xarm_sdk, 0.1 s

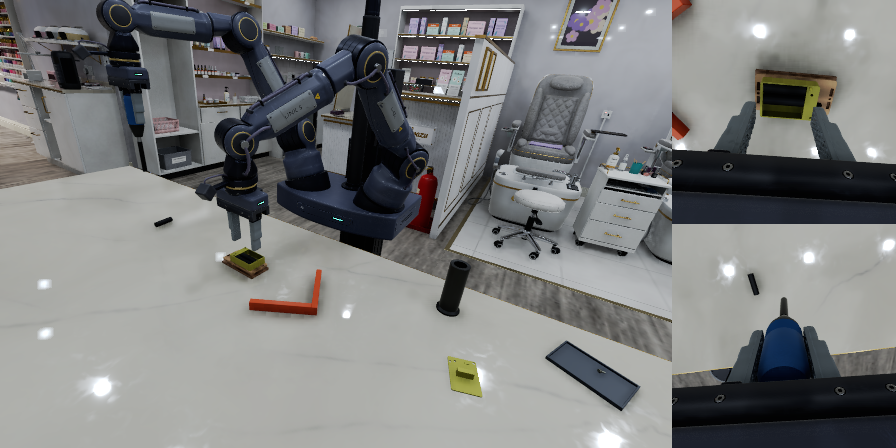R 502 -390 1042, 0 0 -100, -6 -100 0, 37. L 533 27 839, -6 0 -100, -6 -100 1, 54. Base. Camera 978 500 1192, -79 -44 -43, -52 85 8
right.set_servo_cartesian([502.2, -390.1, 1042.1, 179.9, 0.1, -3.5])
right.set_gripper_position(288)
left.set_servo_cartesian([533.0, 27.0, 839.4, 179.6, 3.2, -3.2])
left.set_gripper_position(416)
base.move(0.0, 0.0, 0.0)

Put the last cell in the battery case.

right.set_servo_cartesian([502.1, -387.9, 1043.8, 179.9, 0.0, -3.4])
right.set_gripper_position(0)
left.set_servo_cartesian([532.9, 28.7, 839.3, 179.6, 3.3, -3.2])
base.move(0.0, -5.2, 0.0)
